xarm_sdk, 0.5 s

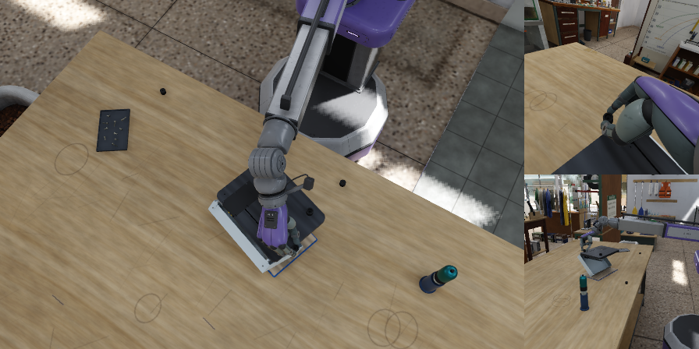R 874 308 207, -8 45 -89, 97 24 4, 0, tips 15 33 121, 16 63 122, 7 34 78, -8 30 71, -17 31 64. Base. Camera 1144 405 1300, -33 -22 -92, -52 85 -2
arm.set_servo_cartesian([874.2, 307.6, 206.7, 177.6, -27.2, 104.9])
arm.set_gripper_position(2)
arm.move_thumb(15.2, 33.4, 121.3)
arm.move_index(15.6, 63.1, 122.1)
arm.move_middle(6.7, 34.2, 78.3)
arm.move_ring(-8.2, 29.7, 71.1)
arm.move_little(-17.1, 31.4, 63.8)
base.move(0.0, 0.0, 0.0)

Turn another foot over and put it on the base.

arm.set_servo_cartesian([902.2, 269.5, 196.9, 182.8, -37.7, 98.7])
arm.set_gripper_position(4)
arm.move_thumb(15.3, 36.5, 120.3)
arm.move_index(15.7, 60.6, 121.5)
arm.move_middle(6.7, 34.1, 78.1)
arm.move_ring(-8.4, 29.8, 70.1)
arm.move_little(-16.6, 31.2, 65.0)
base.move(-0.1, -0.1, 0.0)
